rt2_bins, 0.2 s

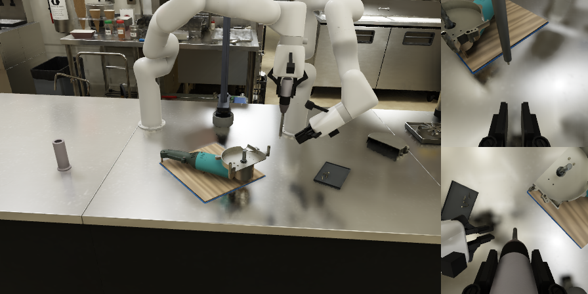R 345 226 293, 19 -1 -98, -8 -100 -1, 38. L 337 310 115, 1 -79 -61, -100 2 -5, 15. Camera 1468 48 674, -88 -3 -48, -5 100 3

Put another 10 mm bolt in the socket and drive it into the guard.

0 144 114 142 128 128 131 255 133 131 127 150 113 120 212
